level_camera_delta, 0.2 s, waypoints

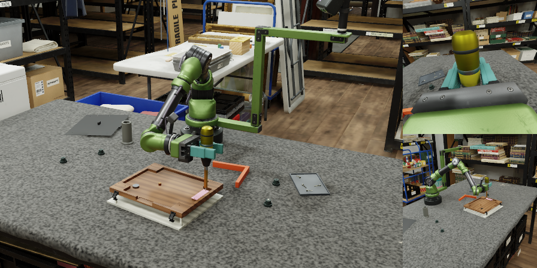R 43 551 1272, 90 -3 -44, -44 -9 -89, 43. Camera 731, 0 36 93, 100 -1 0

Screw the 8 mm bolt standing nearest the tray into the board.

R500502500500500500491
